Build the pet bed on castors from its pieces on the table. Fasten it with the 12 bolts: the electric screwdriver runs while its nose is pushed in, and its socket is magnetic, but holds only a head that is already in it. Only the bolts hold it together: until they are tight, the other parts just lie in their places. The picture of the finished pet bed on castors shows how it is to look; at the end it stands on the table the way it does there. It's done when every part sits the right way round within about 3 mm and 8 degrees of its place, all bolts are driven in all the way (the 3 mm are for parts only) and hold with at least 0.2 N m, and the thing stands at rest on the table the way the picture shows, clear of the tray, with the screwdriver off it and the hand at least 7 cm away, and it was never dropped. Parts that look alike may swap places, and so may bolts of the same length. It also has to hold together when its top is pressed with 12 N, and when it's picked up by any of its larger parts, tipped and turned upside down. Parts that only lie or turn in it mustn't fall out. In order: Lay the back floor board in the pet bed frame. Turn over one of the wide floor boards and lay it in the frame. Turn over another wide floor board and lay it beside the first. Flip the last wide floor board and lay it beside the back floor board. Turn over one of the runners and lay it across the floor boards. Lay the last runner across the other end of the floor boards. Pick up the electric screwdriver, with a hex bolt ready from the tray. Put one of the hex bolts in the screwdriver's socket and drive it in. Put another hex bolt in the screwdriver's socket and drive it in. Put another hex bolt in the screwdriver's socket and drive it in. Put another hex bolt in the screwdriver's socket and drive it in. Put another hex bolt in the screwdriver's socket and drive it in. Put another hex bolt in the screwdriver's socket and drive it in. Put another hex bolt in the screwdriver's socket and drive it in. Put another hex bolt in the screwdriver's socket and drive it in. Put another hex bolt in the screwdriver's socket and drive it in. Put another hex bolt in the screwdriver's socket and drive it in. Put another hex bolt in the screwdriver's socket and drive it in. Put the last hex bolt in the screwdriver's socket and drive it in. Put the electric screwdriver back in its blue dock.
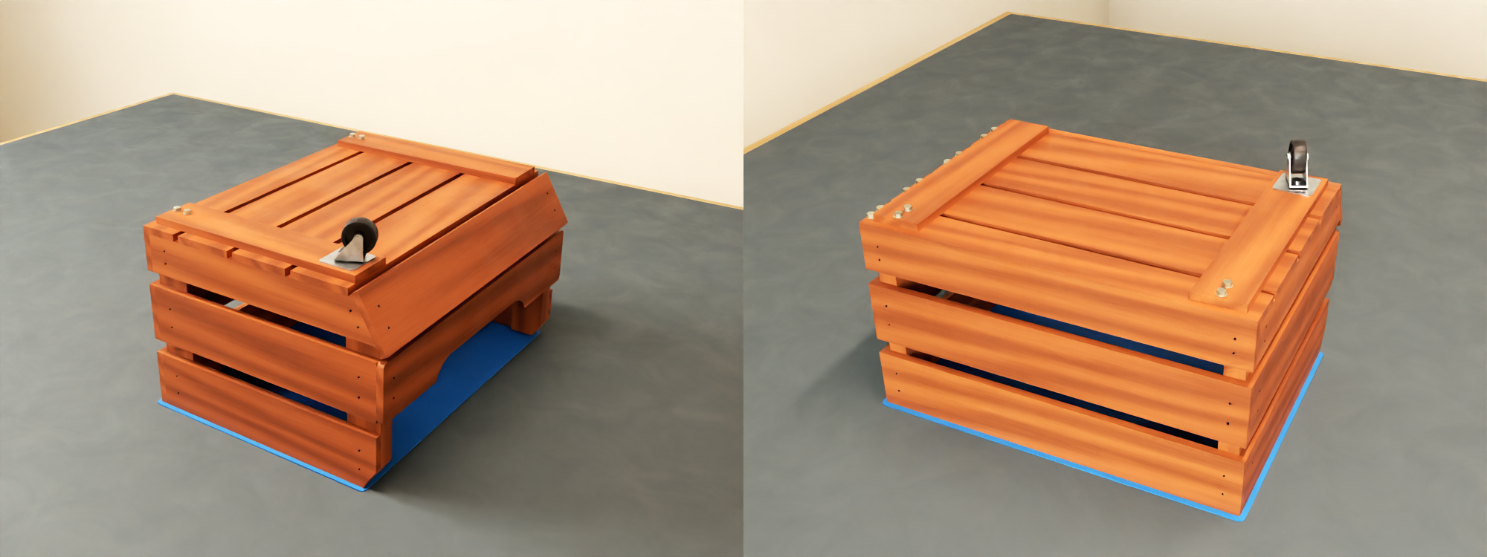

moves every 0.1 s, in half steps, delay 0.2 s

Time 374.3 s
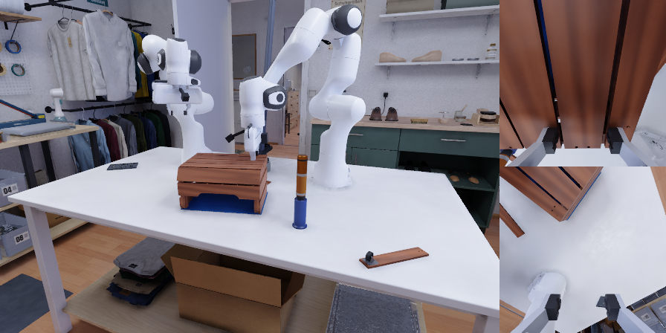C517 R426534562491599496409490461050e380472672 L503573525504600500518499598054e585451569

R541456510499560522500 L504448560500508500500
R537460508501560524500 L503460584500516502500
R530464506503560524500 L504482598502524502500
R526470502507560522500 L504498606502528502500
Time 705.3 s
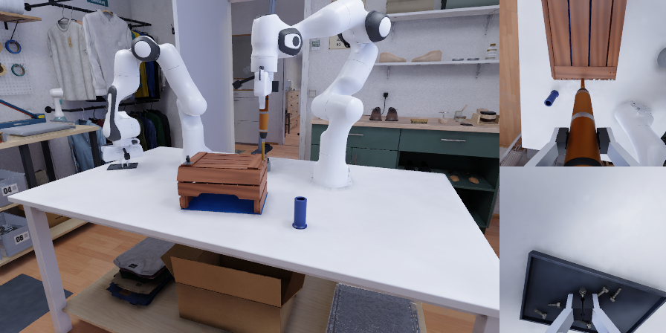C517 R328615636500600500417500445002e377467619 L510526513497600499517501599031e612454575

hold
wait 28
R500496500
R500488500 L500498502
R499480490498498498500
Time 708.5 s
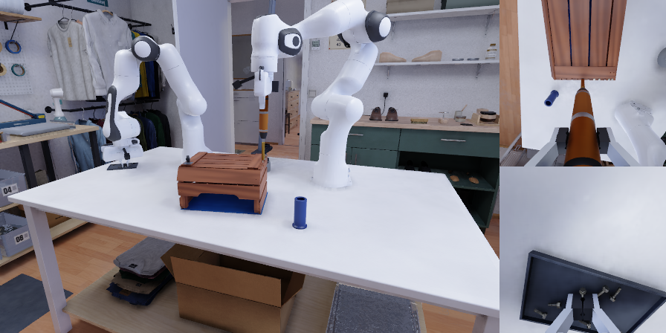C517 R328615636500600500417500445002e377467619 L510526513497600499517501599031e612454575

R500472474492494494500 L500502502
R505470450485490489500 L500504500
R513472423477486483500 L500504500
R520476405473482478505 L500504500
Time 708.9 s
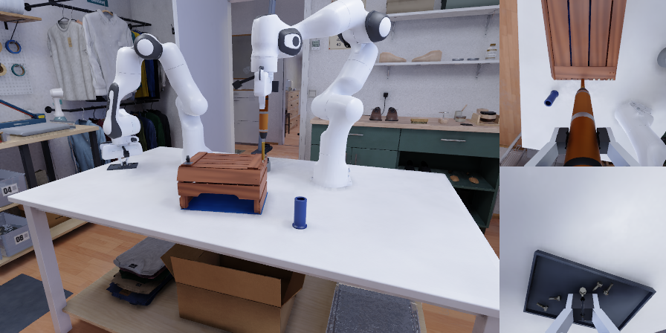C517 R328610632503600496418500442003e383463620 L510527513497600499517501599031e613454575

R528478400468480474500 L500506500
R540480401468478472500 L500508500
R551480409468478470500 L500508500
R563480416468480470500 L500508500
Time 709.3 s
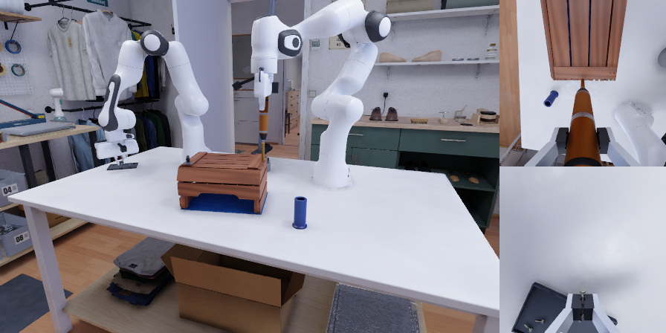C517 R334605613521595479427501432002e388460621 L510527513497600499517501599031e612454575

R576482425470480468500
R584484435474480468500
R589484443476480465500
R593484446476480465500
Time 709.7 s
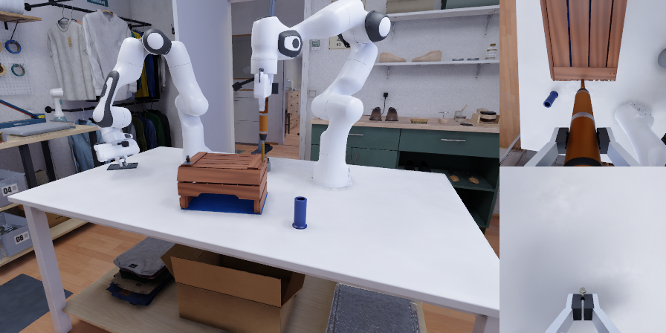C517 R348601595545582465439500421002e389460621 L510528513497600500517501599031e612454575

R595486450478480465500
R593486448480480465500
R589486445480480463500
R584484437482480463500
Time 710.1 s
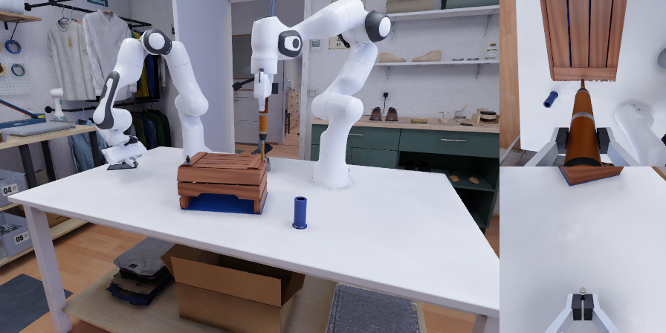C517 R367598584568563462451501413002e388461617 L510528513497600500517501599031e612454575

R576484429484482463500
R567486422486484465500
R561490416488484467500
R559490414488486471500
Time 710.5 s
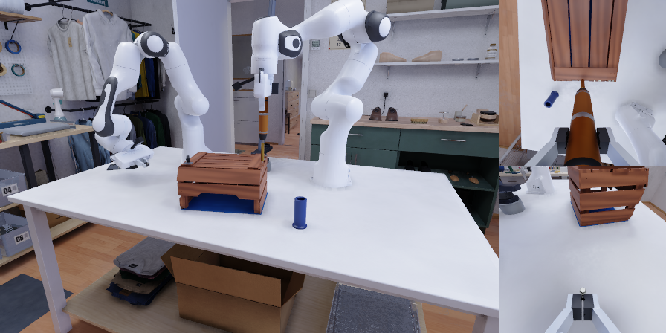C517 R384595571586538467464501407002e383467609 L510527513497600499517501599031e612454575

R563492416490488473500
R570494426493490478500
R576498439495494484500
R569498456497498490500
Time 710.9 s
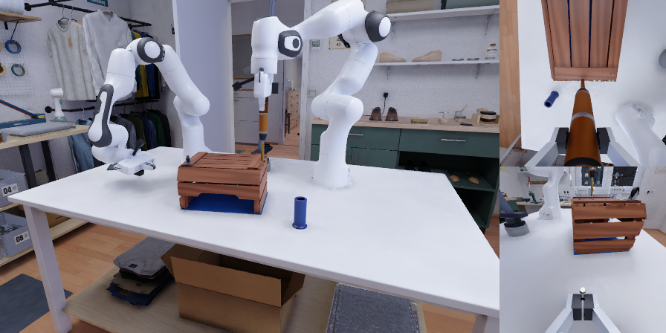C517 R398593553595518476475501403002e380474599 L510527513497600499517502599031e612454575

R553500475
R531502488
hold
R504500500500500500500
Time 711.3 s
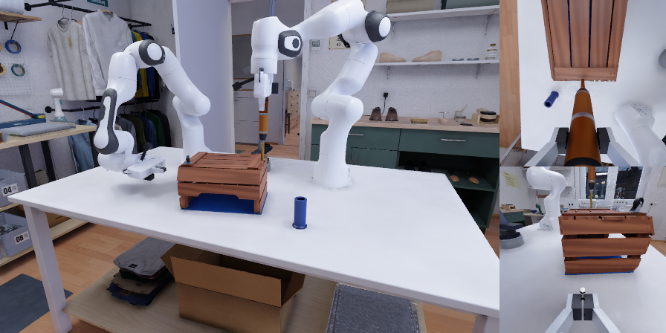C517 R410592545597511478478500403002e382475595 L510527513497600499517501599031e612454575

R500500500
hold
hold
L502502500
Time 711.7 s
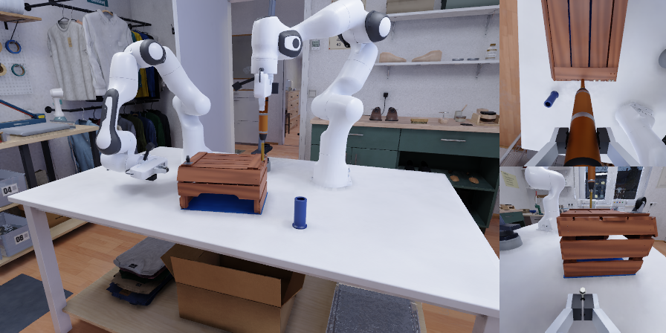C517 R411592545597511478477500403002e382475595 L510527513497600499517502599031e612454575

L502494500
L502490500
L500490500
hold
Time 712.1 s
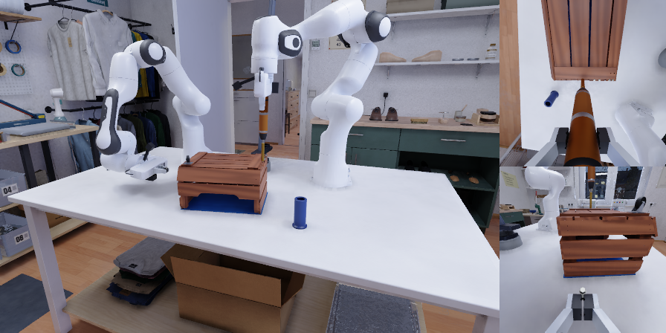C517 R411593545597511478477500403002e382475595 L510527513497600499517501599031e613454575

L500500500
L500504500
L500504500
L500504500
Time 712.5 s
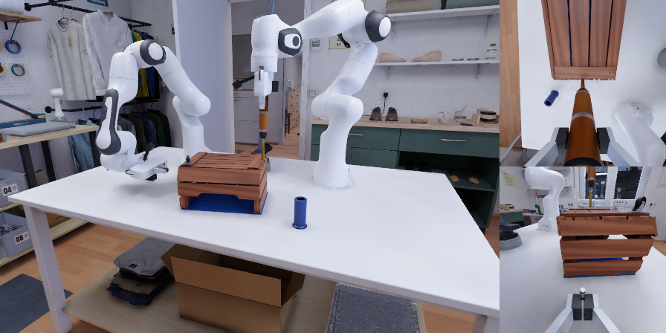C517 R411593545597511478477500403002e382475595 L510526513497600499517501599031e612454575

L500506500
L500508500
L500510500
hold
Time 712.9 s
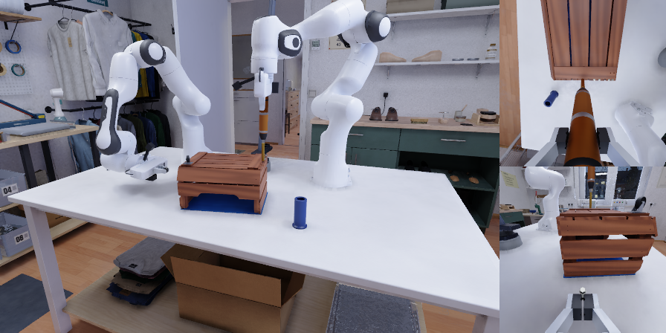C517 R411593545597511478477500403002e382475595 L510527513497600499517501599031e612454575

hold
hold
hold
hold
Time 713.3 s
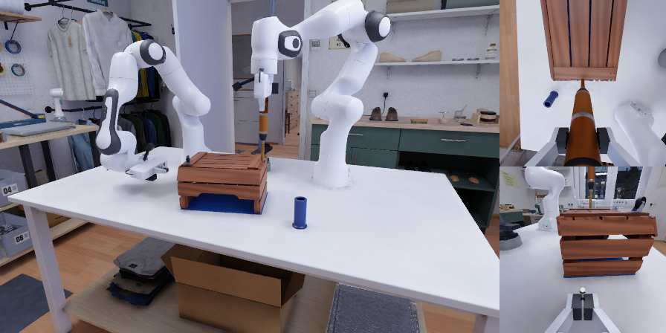C517 R411593545597511478477500403002e382475595 L510528513497600500517501599031e612454575

hold
hold
hold
hold
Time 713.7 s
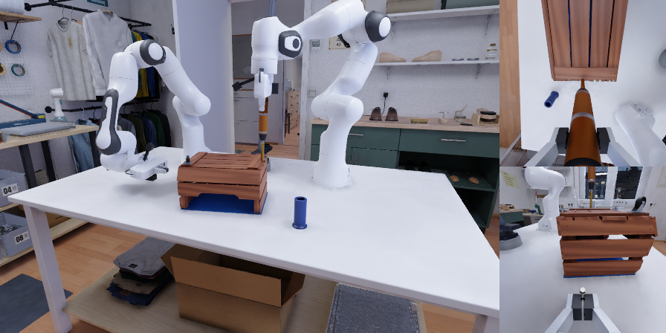C517 R411593545597511478477500403002e382475595 L510528513497600499517501599031e612454575

L500510502
hold
L502510502
hold
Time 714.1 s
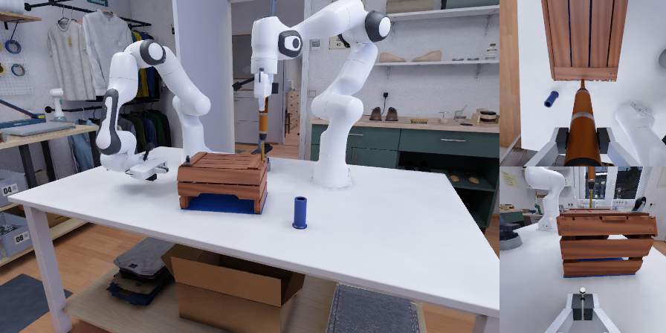C517 R411593545597511478477500403002e382475595 L510528513497600499517501599031e612454575

hold
hold
hold
L500510502
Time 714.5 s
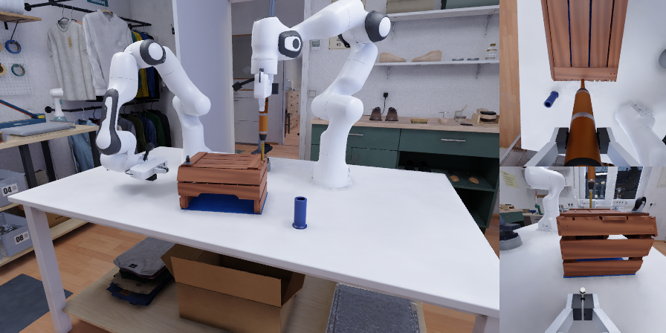C517 R411593545597511478477500403002e382475595 L510528513497600499517502599031e612454575

hold
L502512500
hold
hold
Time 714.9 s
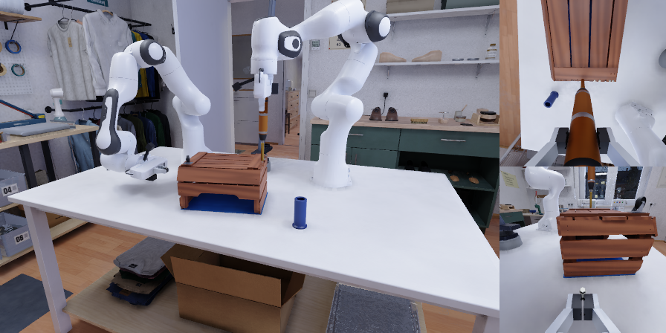C517 R411593545597511478477500403002e382475595 L510528513497600499517502599031e612454575

hold
hold
L502514502
hold
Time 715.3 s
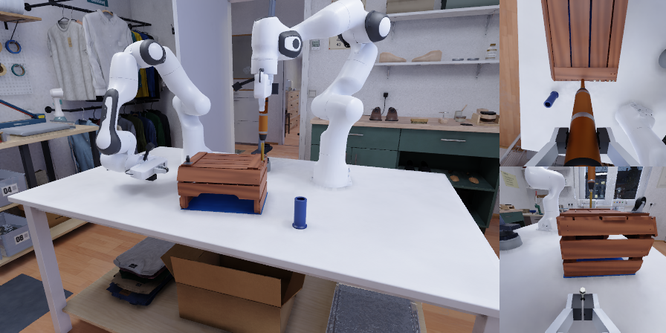C517 R411593545597511478477500403002e382475595 L510528513497600499517501599031e612454575

hold
hold
hold
hold
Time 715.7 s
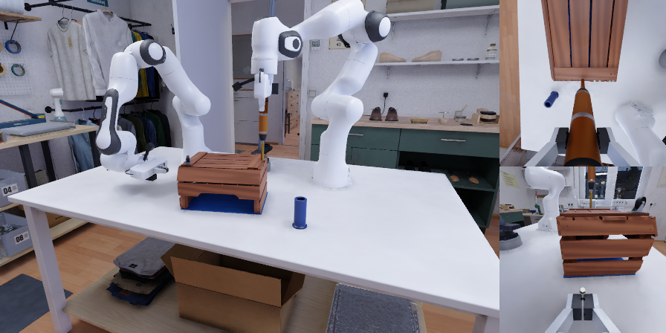C517 R411593545597511478477500403002e382475595 L510528513497600499517501599031e612454575

L502516502
hold
hold
hold
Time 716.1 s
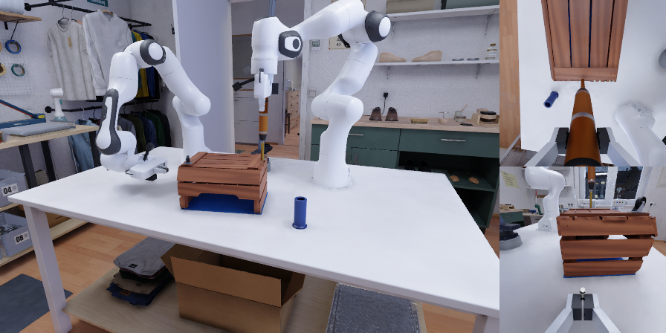C517 R411593545597511478477500403002e382475595 L510528513497600499517501599031e612454575

hold
hold
L502518500
hold
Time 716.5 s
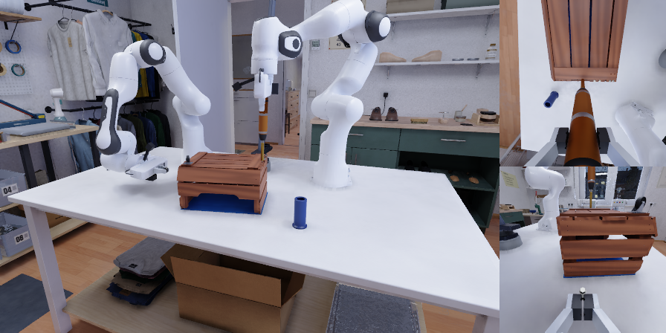C517 R411593545597511478477500403002e382475595 L510528513497600499517501599031e612454575

hold
hold
hold
hold
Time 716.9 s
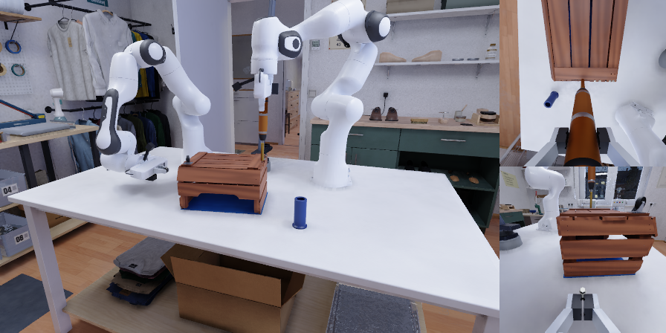C517 R411593545597511478477500403002e382475595 L510528513497600499517501599031e612454575

hold
L502516502
L502512502
L502506502
